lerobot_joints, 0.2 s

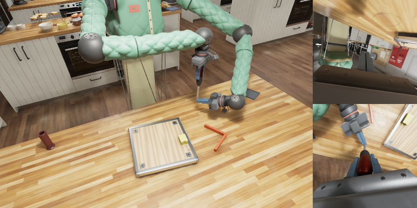R joints 82 15 -95 106 -100 86 -118, 630 151 275, 0 -1 -100, 49 -87 0, 32. L joints 55 41 -85 81 139 -91 68, 638 157 106, -74 -62 -26, 64 -77 -1, 1. Torso joints 822. Base. Camera 1390 -357 821, -74 24 -63, 36 93 -7
{"right_j1.pos": 81.8, "right_j2.pos": 15.3, "right_j3.pos": -94.6, "right_j4.pos": 106.3, "right_j5.pos": -100.0, "right_j6.pos": 85.9, "right_j7.pos": -117.6, "right_grip.pos": 29, "left_j1.pos": 54.8, "left_j2.pos": 41.3, "left_j3.pos": -84.5, "left_j4.pos": 81.0, "left_j5.pos": 138.7, "left_j6.pos": -90.8, "left_j7.pos": 67.6, "left_grip.pos": 1, "t1.pos": 821.9, "forward.pos": 0.0, "left.pos": 0.0, "turn_left.pos": 0.0}

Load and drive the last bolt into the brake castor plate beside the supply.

{"right_j1.pos": 82.3, "right_j2.pos": 15.2, "right_j3.pos": -95.1, "right_j4.pos": 106.3, "right_j5.pos": -99.8, "right_j6.pos": 85.5, "right_j7.pos": -127.1, "right_grip.pos": 0, "left_j1.pos": 54.8, "left_j2.pos": 41.3, "left_j3.pos": -84.5, "left_j4.pos": 80.9, "left_j5.pos": 138.8, "left_j6.pos": -90.9, "left_j7.pos": 67.6, "left_grip.pos": 0, "t1.pos": 822.0, "forward.pos": 0.0, "left.pos": 0.0, "turn_left.pos": 0.0}
